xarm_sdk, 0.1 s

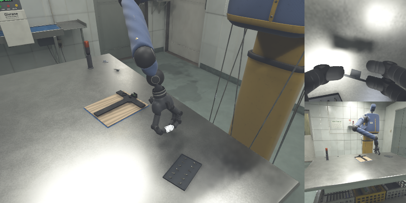R 580 -70 38, -12 28 -95, -99 -10 9, 37, tips 0 -30 158, 15 28 160, -15 30 160. Base. Camera 1065 495 669, -48 -69 -54, -82 57 0
arm.set_servo_cartesian([579.9, -69.5, 38.0, 174.4, 16.5, -85.9])
arm.set_gripper_position(206)
arm.move_thumb(0.0, -30.3, 158.3)
arm.move_index(15.2, 28.1, 159.8)
arm.move_middle(-15.2, 30.1, 160.0)
base.move(0.0, 0.0, 0.0)

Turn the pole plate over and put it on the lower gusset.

arm.set_servo_cartesian([577.8, -61.8, 45.9, 162.6, 20.2, -111.6])
arm.set_gripper_position(189)
arm.move_thumb(0.0, -28.6, 157.7)
arm.move_index(15.2, 27.9, 159.9)
arm.move_middle(-15.2, 28.1, 159.4)
